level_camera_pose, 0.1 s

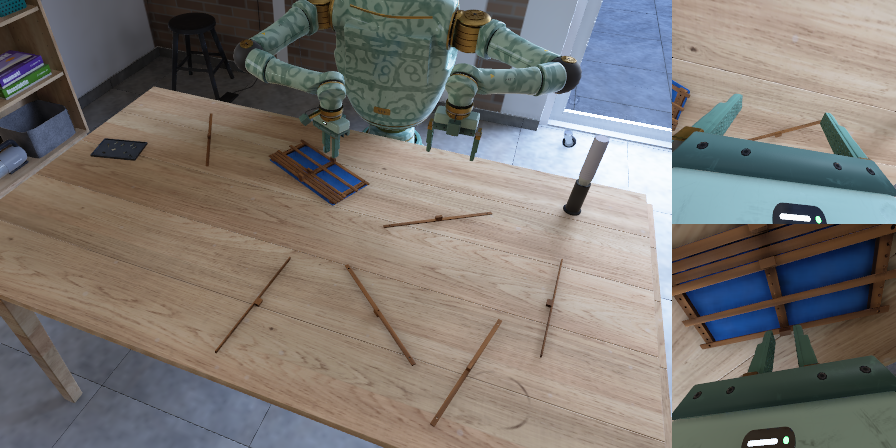R -10 896 1290, 0 100 -1, -67 1 74, 27. L 322 816 1176, 0 100 0, 93 0 -36, 110. Base. Camera 948, 0 68 73, 100 -1 0
R498724572500600499433501574027 L580704544500600500593500464110 B500500500

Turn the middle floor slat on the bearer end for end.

R491720566500600500433500574030
